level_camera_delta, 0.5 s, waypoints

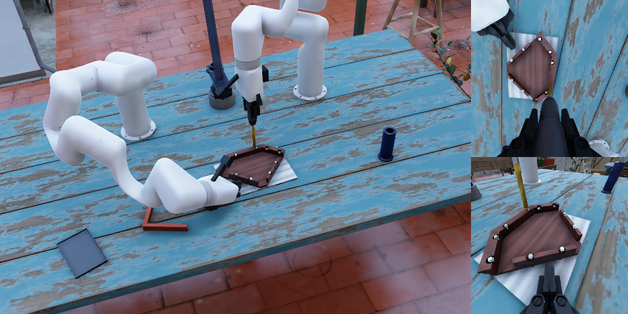R -82 1082 1074, 55 52 65, 76 0 -65, 0. L -18 905 1237, 1 100 0, -43 1 90, 33. Camera 1113, -5 67 74, 100 7 0

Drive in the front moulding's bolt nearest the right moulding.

R498510501499501501500 L506503503500500500467
